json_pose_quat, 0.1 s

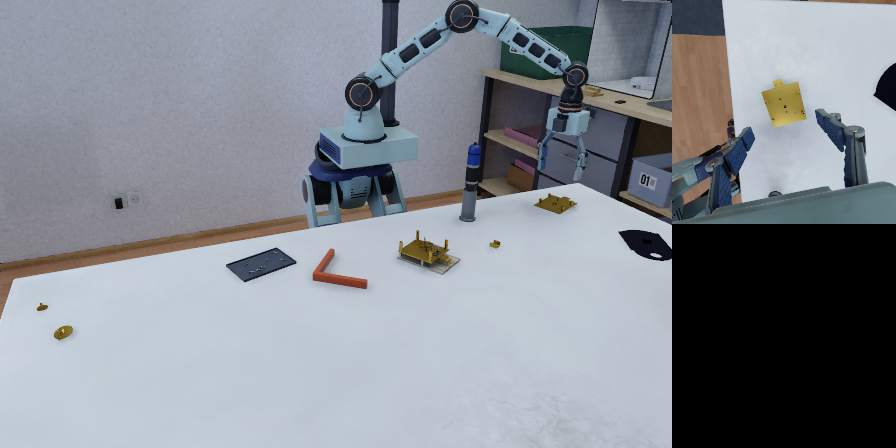R 405 474 117, 0 1 -100, 96 29 0, 104. Base. Camera 1585 -678 663, -85 31 -43, 35 94 -1
{"arm": {"position": [0.405, 0.474, 0.117], "rotation": [0.006, -0.595, -0.804, -0.005], "gripper": 0.104}, "base": [0.000, 0.000, 0.000]}

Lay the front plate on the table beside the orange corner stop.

{"arm": {"position": [0.407, 0.478, 0.093], "rotation": [0.022, -0.591, -0.806, -0.014]}}
